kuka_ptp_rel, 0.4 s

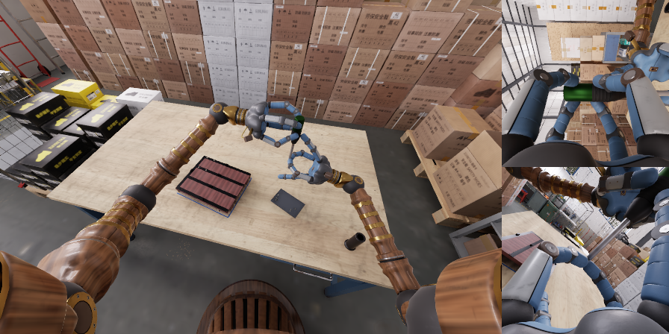R joints 90 31 -94 103 130 -59 3, 628 -159 270, 33 92 20, 94 -34 0, 0, tips 0 -8 162, 134 0 167, 0 8 162, -135 0 167. L joints 28 50 -62 95 123 -62 -16, 626 -159 438, -26 -96 -1, -69 20 -70, 40, tips 0 31 177, 31 2 177, -1 -28 177, -29 -2 177. Torso joints 355. Base. Head 0 50. Camera 113 -1 835, 64 0 -77, 0 -100 0

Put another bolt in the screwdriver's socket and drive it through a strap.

R: PTP_REL {A1 0.42, A2 -0.06, A3 -0.28, A4 0.36, A5 -0.16, A6 0.02, A7 0.19}
L: GRIP(25.0)
